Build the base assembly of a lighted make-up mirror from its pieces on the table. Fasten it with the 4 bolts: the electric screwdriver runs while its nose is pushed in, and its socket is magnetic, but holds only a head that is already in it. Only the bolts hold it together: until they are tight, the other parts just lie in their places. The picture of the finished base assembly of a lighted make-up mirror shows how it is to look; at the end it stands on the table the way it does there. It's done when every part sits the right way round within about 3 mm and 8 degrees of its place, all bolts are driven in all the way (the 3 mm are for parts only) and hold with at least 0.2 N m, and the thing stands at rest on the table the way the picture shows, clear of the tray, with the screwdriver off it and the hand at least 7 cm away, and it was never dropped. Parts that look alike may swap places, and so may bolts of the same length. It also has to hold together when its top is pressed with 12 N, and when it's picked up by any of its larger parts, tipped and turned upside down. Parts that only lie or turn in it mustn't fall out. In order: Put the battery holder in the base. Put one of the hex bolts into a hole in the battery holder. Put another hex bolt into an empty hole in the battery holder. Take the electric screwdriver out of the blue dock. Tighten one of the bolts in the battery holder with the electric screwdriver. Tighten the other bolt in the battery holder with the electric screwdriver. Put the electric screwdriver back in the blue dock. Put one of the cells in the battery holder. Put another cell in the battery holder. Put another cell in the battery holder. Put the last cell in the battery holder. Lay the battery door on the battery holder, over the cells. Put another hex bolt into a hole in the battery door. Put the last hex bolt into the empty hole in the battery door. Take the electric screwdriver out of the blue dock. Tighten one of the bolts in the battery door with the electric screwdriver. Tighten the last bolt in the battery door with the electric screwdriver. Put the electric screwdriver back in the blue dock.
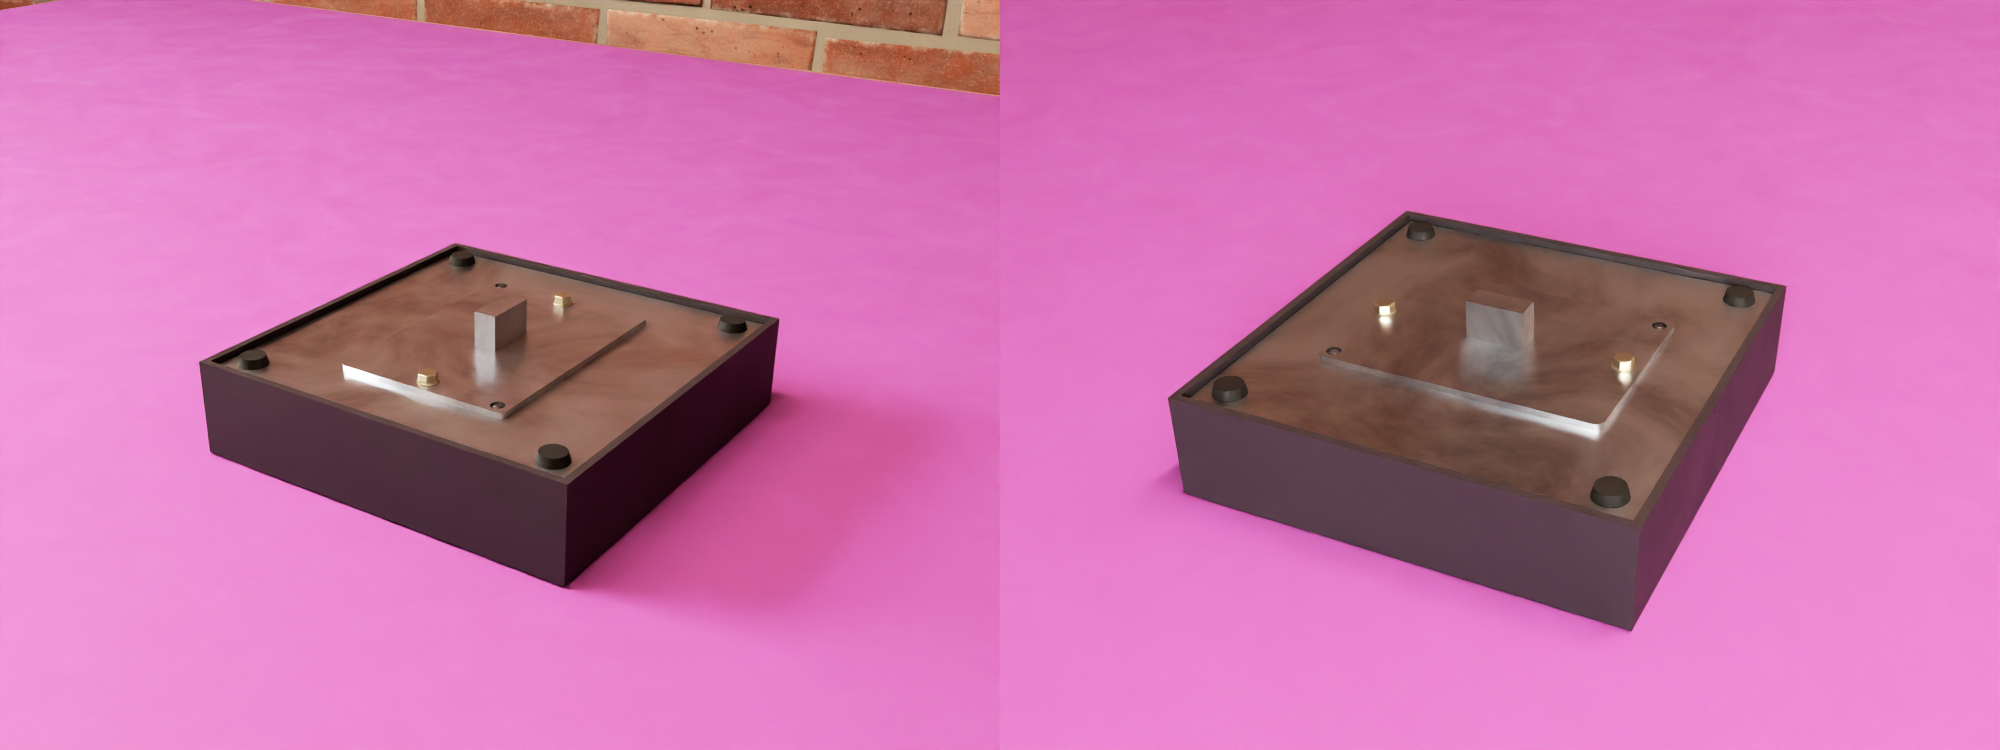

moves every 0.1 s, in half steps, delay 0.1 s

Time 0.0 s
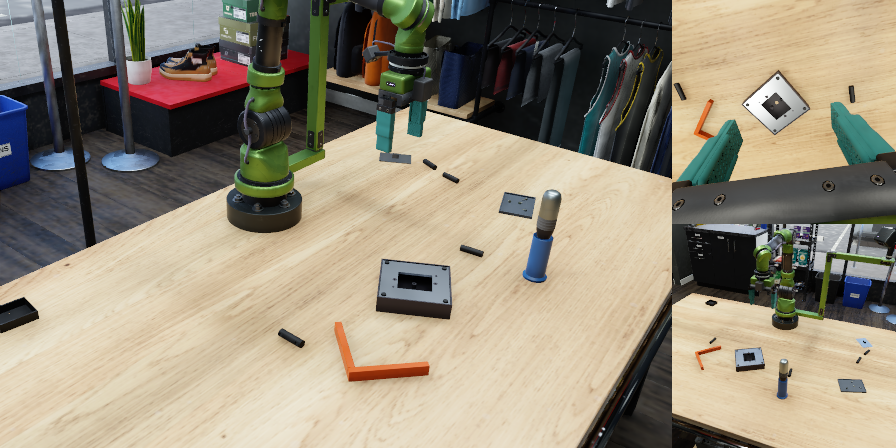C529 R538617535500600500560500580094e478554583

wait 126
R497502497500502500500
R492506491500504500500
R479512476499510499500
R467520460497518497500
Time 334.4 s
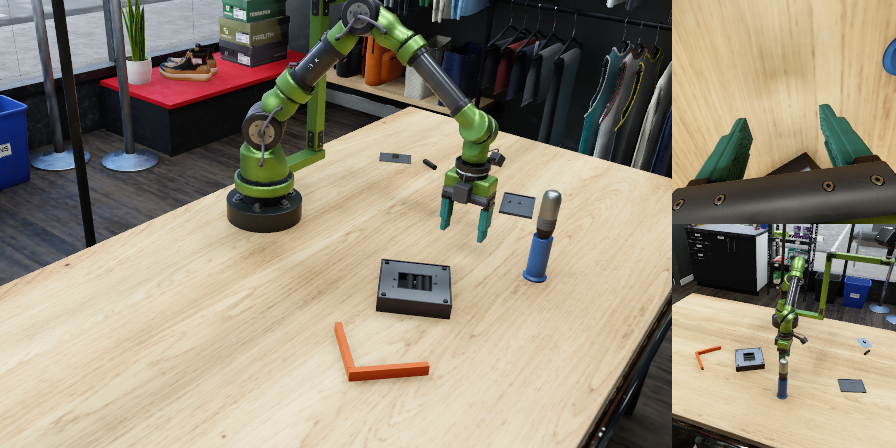C529 R579671555501600501588500453071e521572584

R533502582500442500500
R531502584500442500500
R529502584500444500500
R523502587500444500500
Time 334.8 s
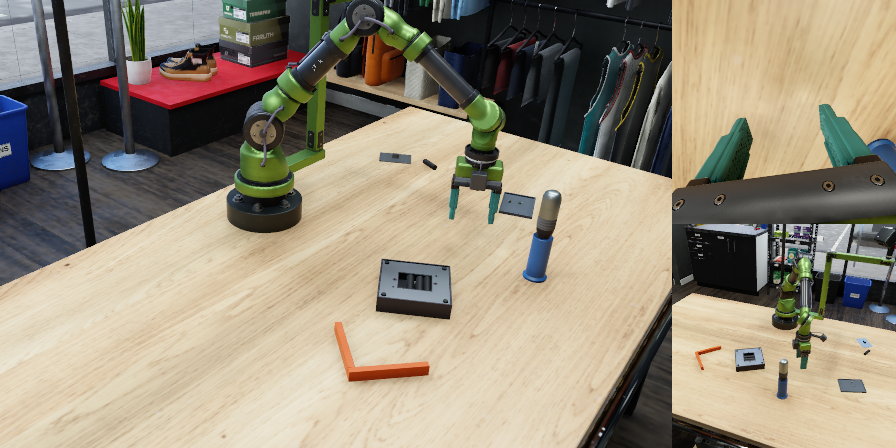C529 R586672573500600501600500495071e522573589

R520500587500442500500
R520500589500442500500
R517502592500442500500
R512504592501442499500
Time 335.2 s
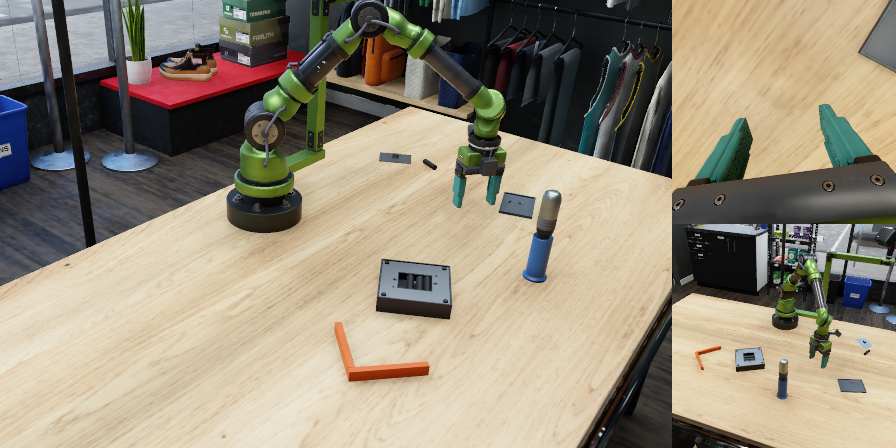C529 R590672592499600501593500538071e524574594

R507504593501442499500
R502502596500442500500
R497504598500444500500
R493504596500444500500
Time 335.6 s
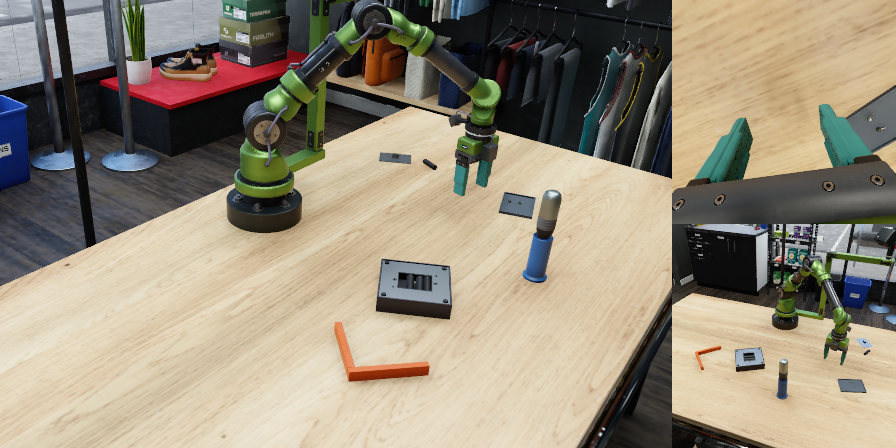C529 R591673613499600500568500573071e525576600

R487504596500442500500
R482502596500442500500
R476504596500442500500e503508520
R473502596501442499500e507510510
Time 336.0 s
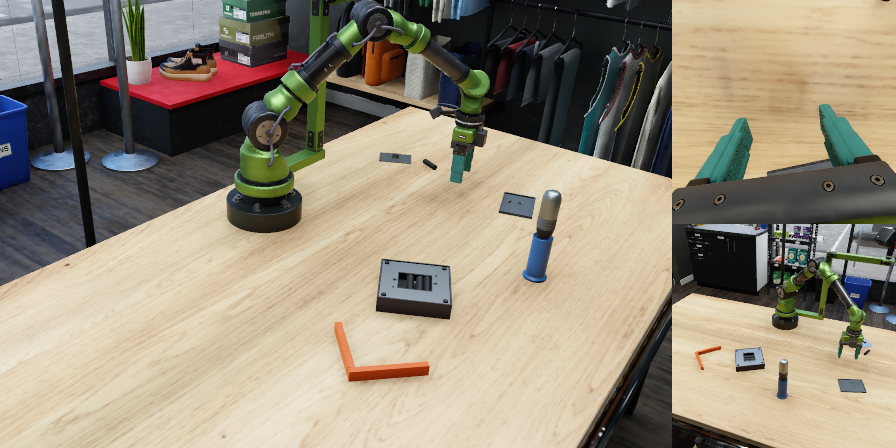C529 R587674634499600500531500595071e525578606

R471504593501444499500e508512509
R468506593500444500500e513516513
R464506591500442500500e513520513
R458504589501444499500e511520514
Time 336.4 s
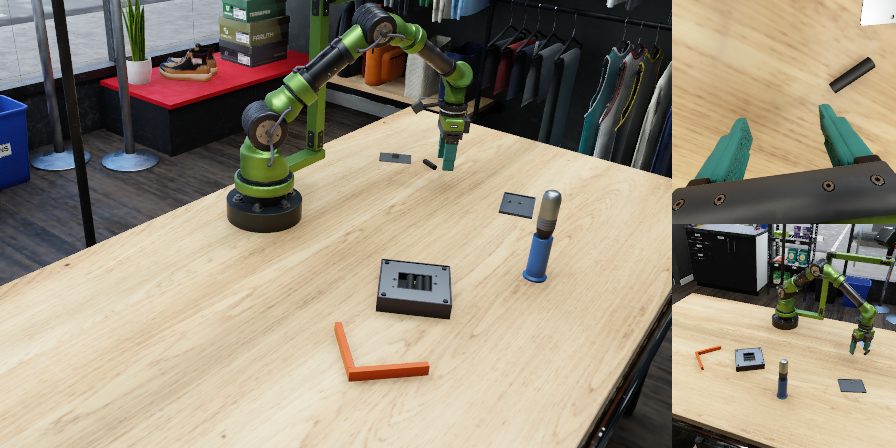C529 R580675654500600500488500599071e528582608

R462508579501450499500e513522516
R471514568500456500500
R485518551500468500500e518532516
R497522537500482500500
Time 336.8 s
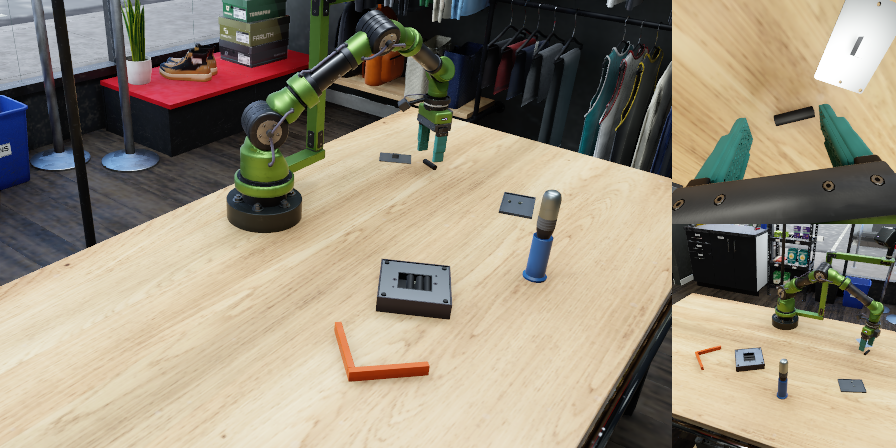C529 R573677669500600500456501590071e531587612

R504520518501492501500
R503512509
R504506501
hold
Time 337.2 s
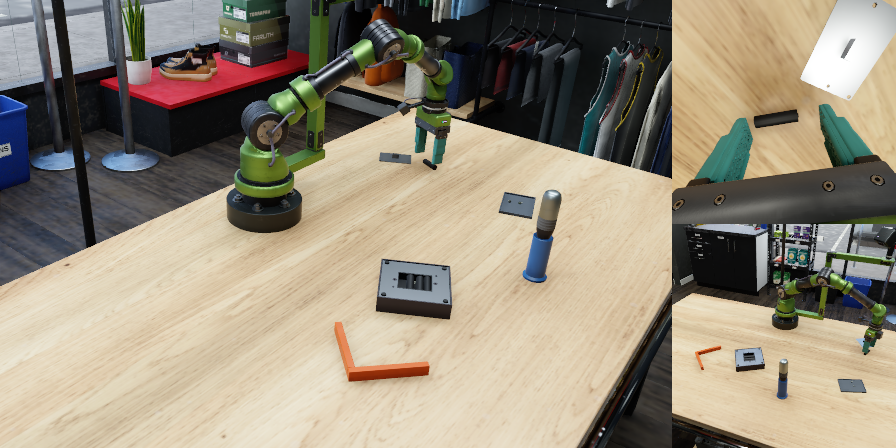C529 R574680671500600500453500588071e533591614

hold
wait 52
R501500499
R506502497
R507502496
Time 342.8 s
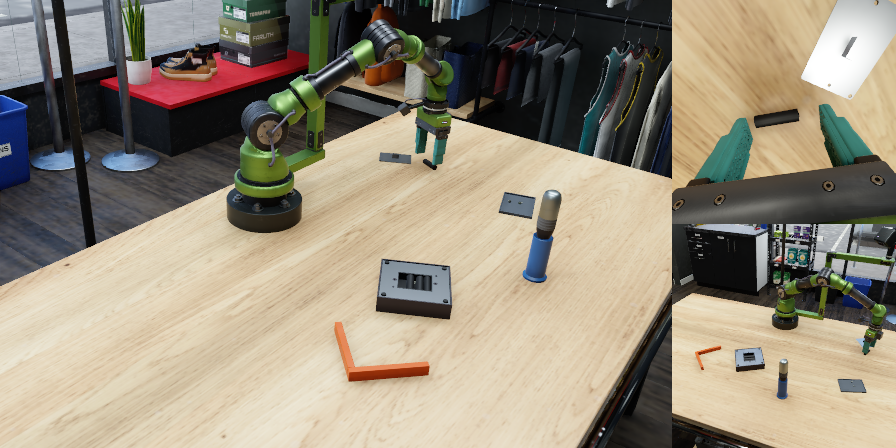C529 R575681671500600500453500588071e533591614

R509504494
R509506494
R504508496
R501508499
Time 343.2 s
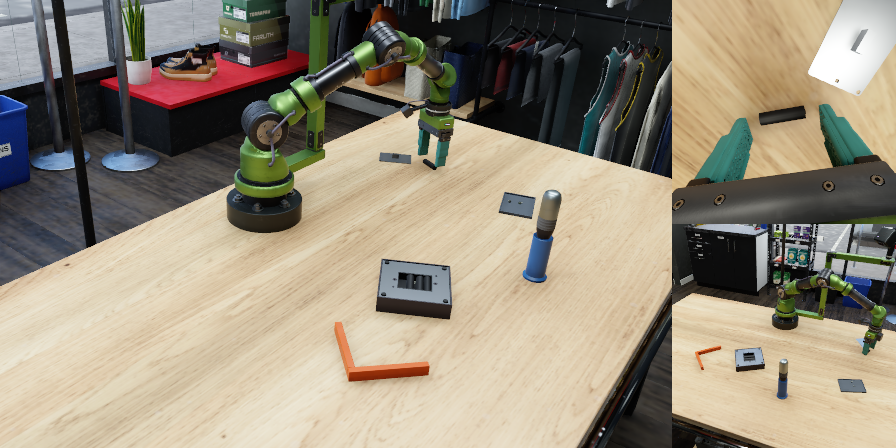C529 R576682670500600500453500588071e533592613

R499508499
R499506499
R500504500
hold
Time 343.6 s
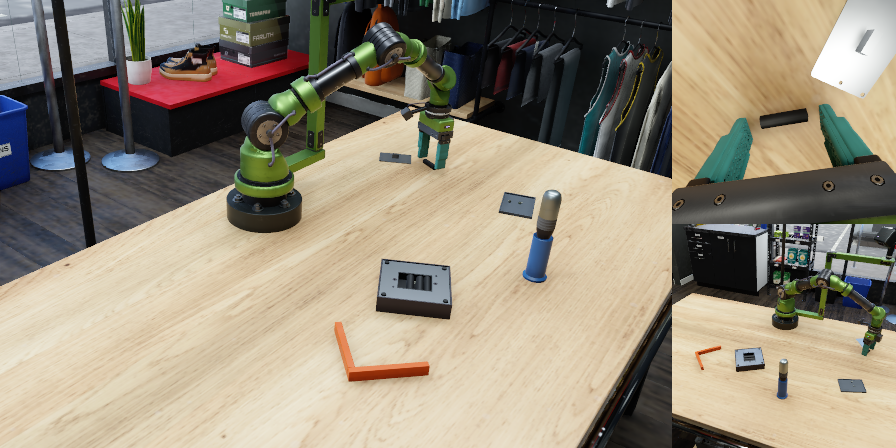C529 R576683670500600500453500588071e534592613

R500500500500500500460
R500500500500500500460
R500500500500500500460
R500500500500500500460
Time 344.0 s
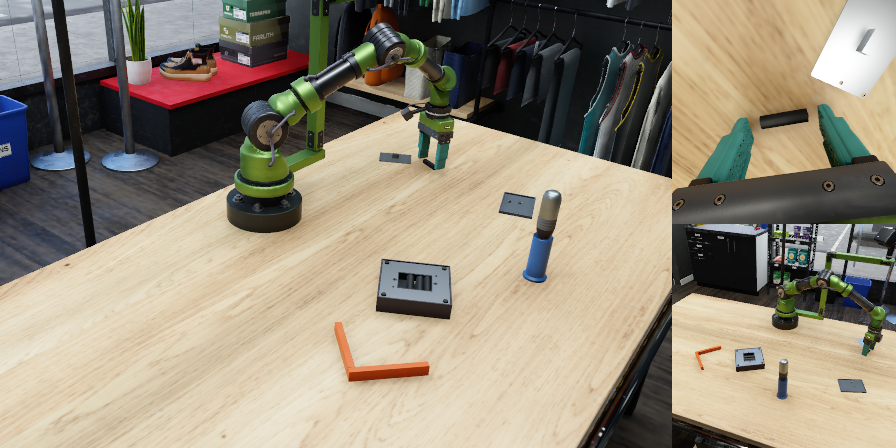C529 R576683670500600500453500588054e534592613

R500500500500500500460
R500500500500500500490
R500500500500500500490
R500500500500500500490
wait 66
R500498500
R500494500
R501486499
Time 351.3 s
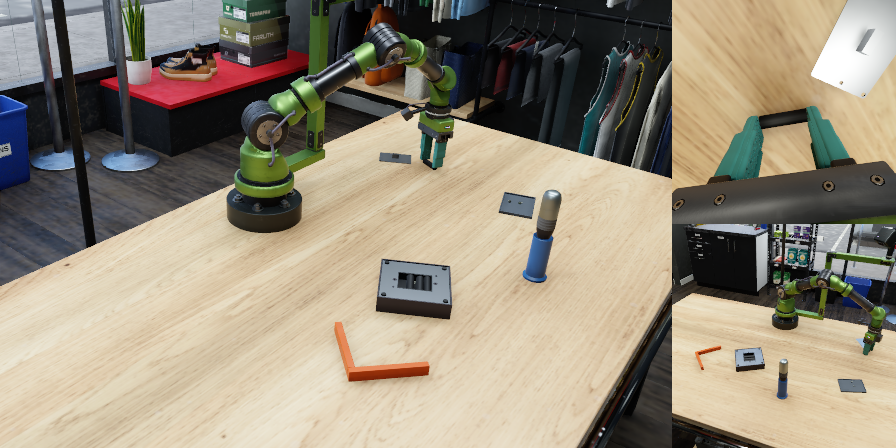C529 R576683670500600500453500588047e534592613

R503476494
R507470482500502500500
R516470465500504500500
R528478442500506500500
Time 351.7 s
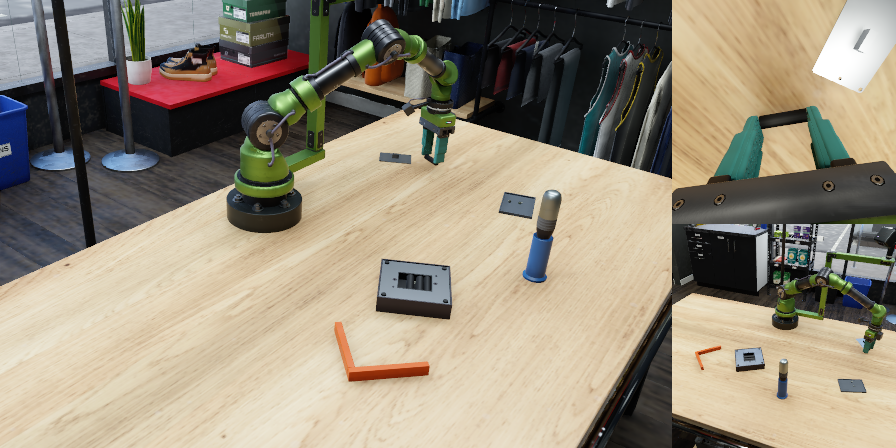C529 R577678667500600500454500589047e532589610

R533488423500508500500
R535494410501508501500
R535492404501508501500e504488438
R532492401500510500500
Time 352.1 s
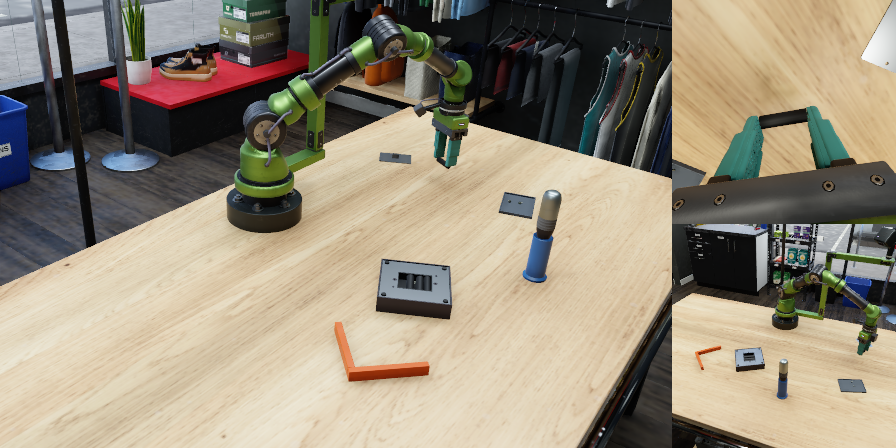C529 R585675650500600501459499591047e533585599

R527494399500510500500
R522494397501510501500
R517494397501510501500
R513496398500510500500
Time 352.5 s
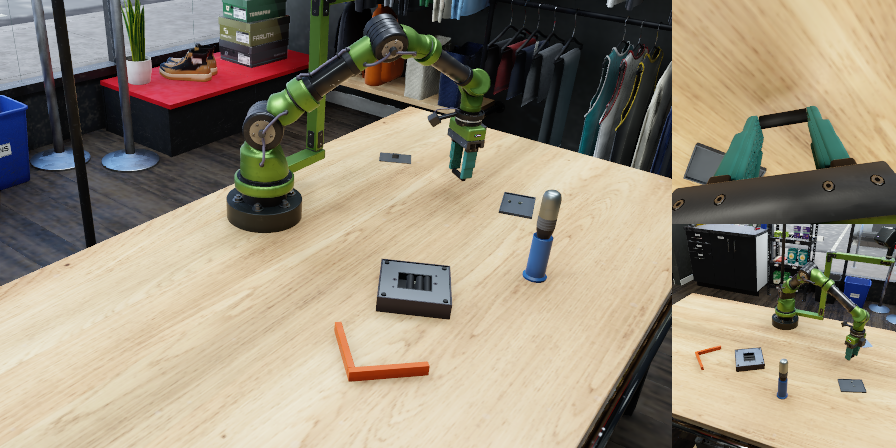C529 R590673628499600502466497594047e531582587

R508498397500510500500
R504498395501510501500
R497496394501510501500
R493494395501510501500
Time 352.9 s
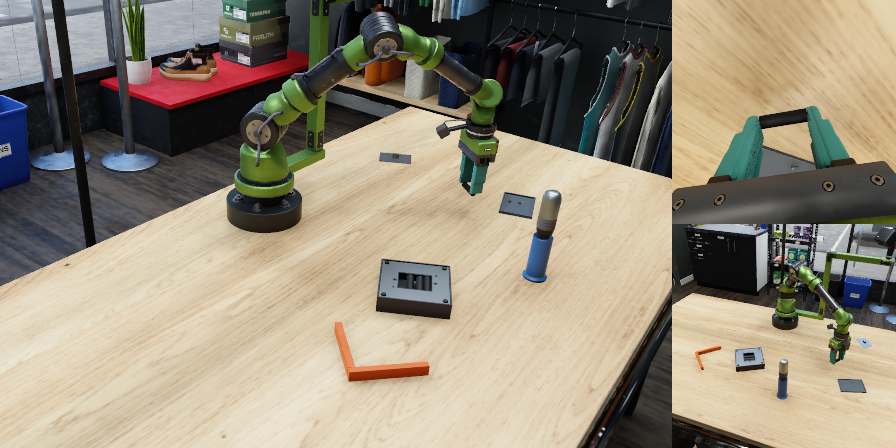C529 R592673606499600503473497596047e528579576

R490494395500510500500
R486494397500510500500
R480494397500510500500
R476496398501510501500e469492452
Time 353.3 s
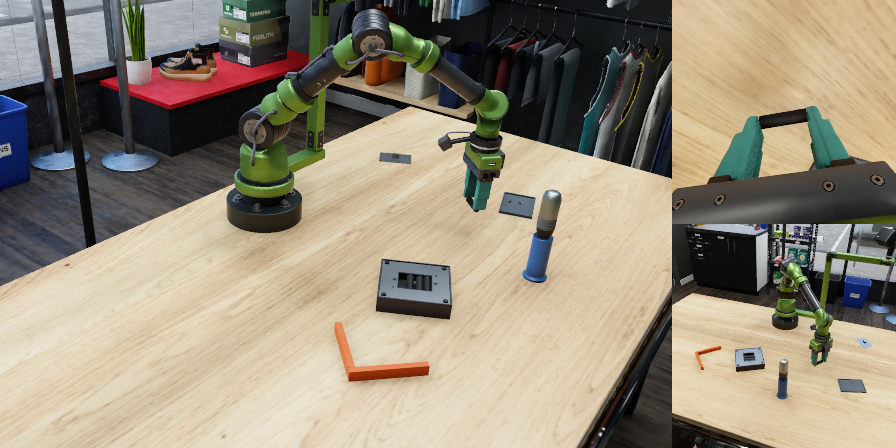C529 R589671583500600504481496598047e521576566

R470496401501510501500
R464494403501512501500
R460492408501512501500
R456492409501510501500
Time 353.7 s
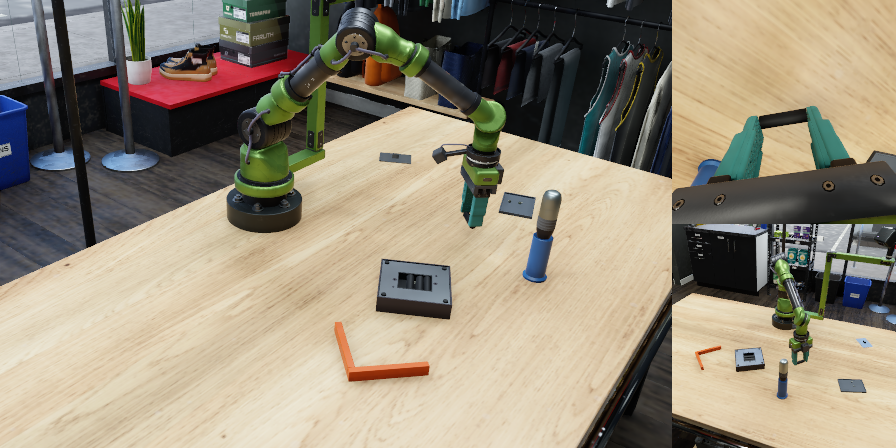C529 R582670562499600505489495599047e514574558

R452492410500510500500
R446492410500510500500
R440494413501512501500
R437496416501512501500
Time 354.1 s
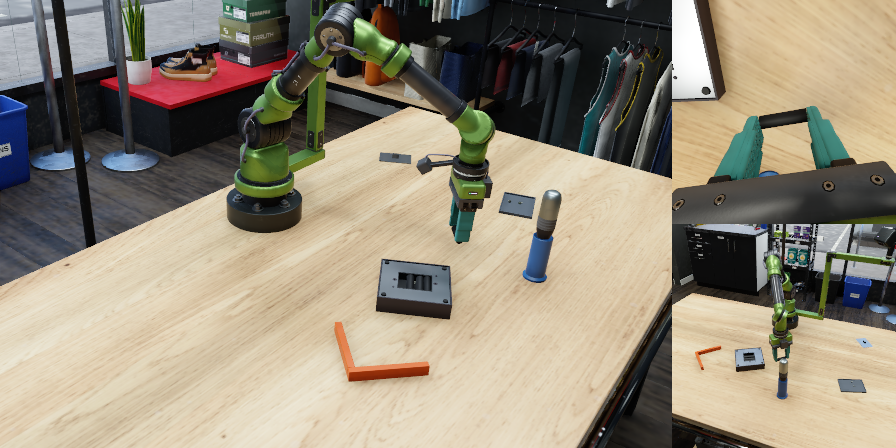C529 R571669542500600506497494600047e505571553

R435494421503512500500
R429492424503512500500
R426492427501510501500
R430498437500510500500
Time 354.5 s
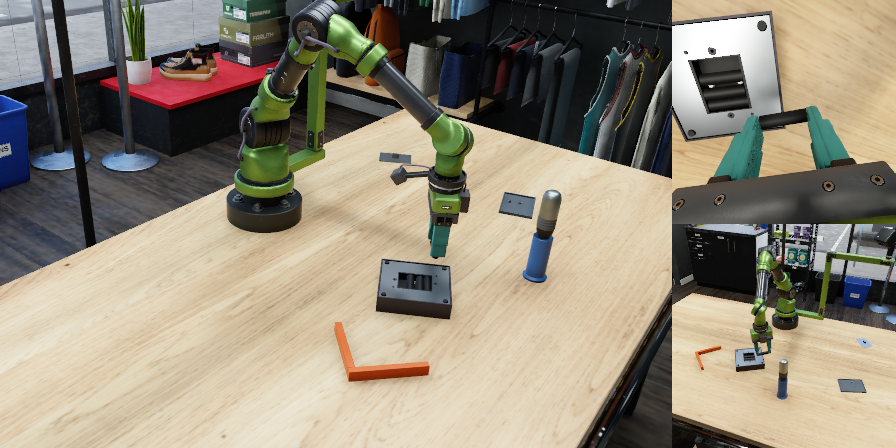C529 R556667525500600508506492600047e496569549

R441506451500508500500e466498485
R457514464500506500500
R475520480501504501500
R489518491
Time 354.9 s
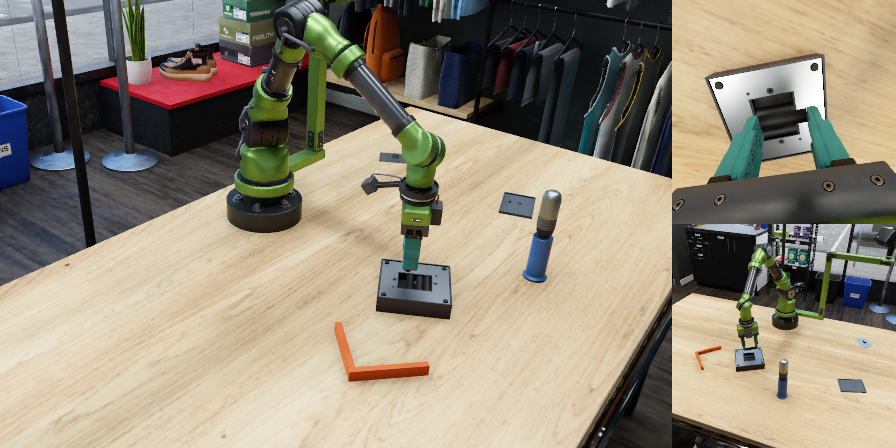C529 R545669516501600508511492599047e491569546

R497514497
hold
R500504500
hold
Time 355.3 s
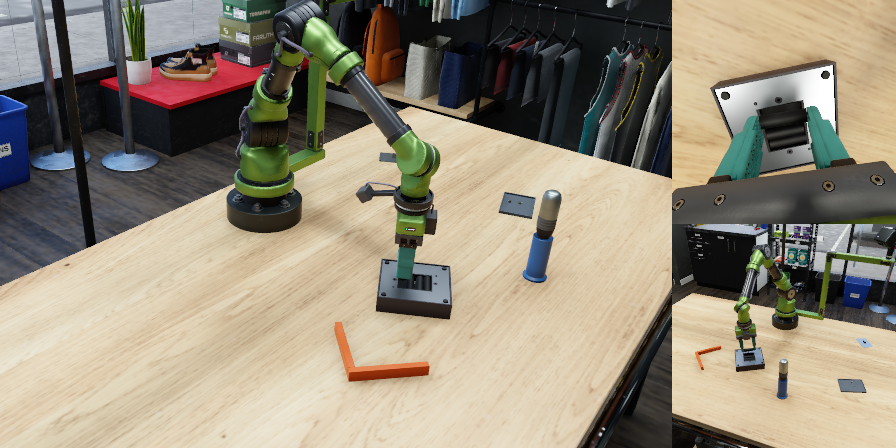C529 R544671515500600509511491599047e491570545

R500500500
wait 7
R500502500
R500506500
R503512500
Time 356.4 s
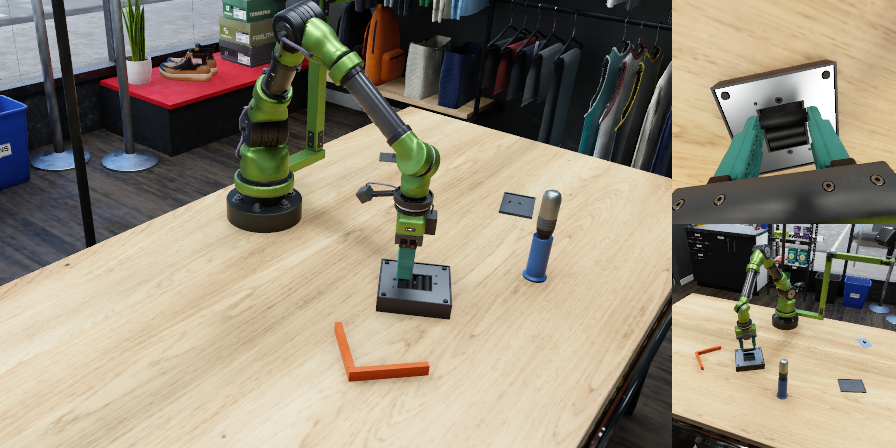C529 R544672515500600509511491599047e491570545

R503514500
R501514499
R500512497
R500508497499500499500
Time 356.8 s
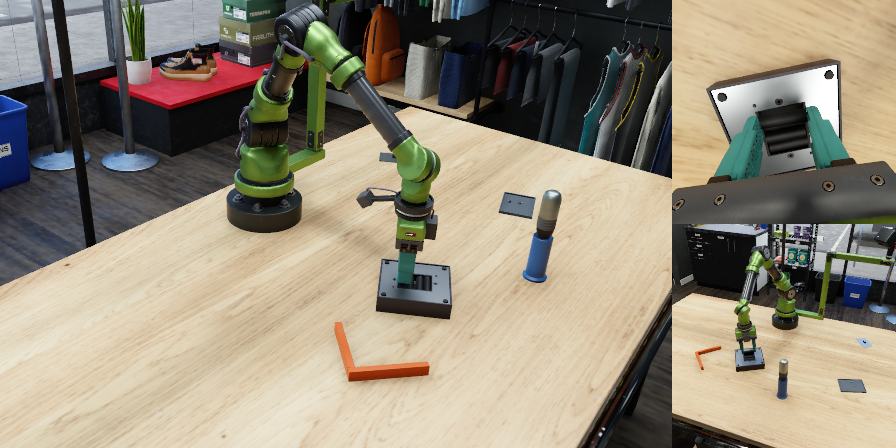C529 R545675515500600509511491599047e492571544

R500504500497500500500
R500502500496500501500
R500502500493500501500
R500502500492500500500
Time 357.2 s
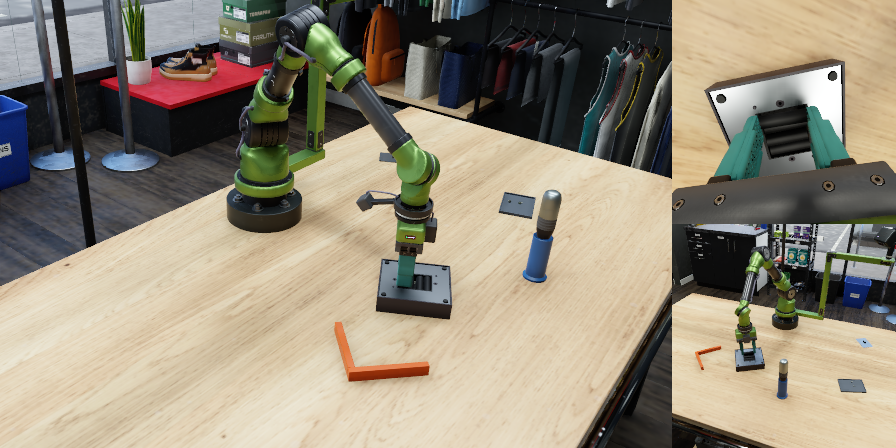C529 R545676515500600506511494599047e493571545

R500502500492500500500
R500502500493500501500
R500504500496500501500
R500504500497500500500
